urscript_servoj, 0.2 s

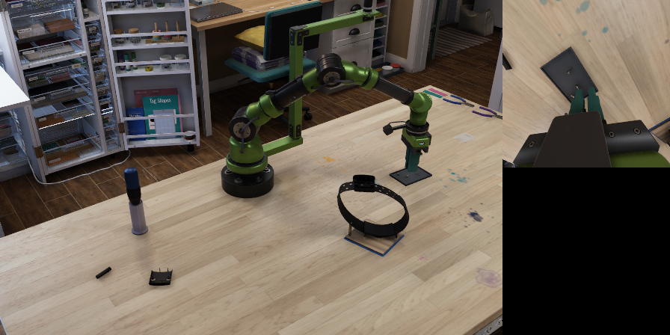R joints -40 48 24 76 -40 71 -18, 298 425 816, 0 -1 -100, 91 -42 0, 11. Camera 1307 -844 1757, -72 47 -52, 56 83 -3
servoj([-0.7022, 0.8367, 0.4257, 1.3253, -0.7057, 1.2452, -0.3085])
rq_move(226)

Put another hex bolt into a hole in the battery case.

servoj([-0.7402, 0.8927, 0.4354, 1.2929, -0.7305, 1.2260, -0.3571])
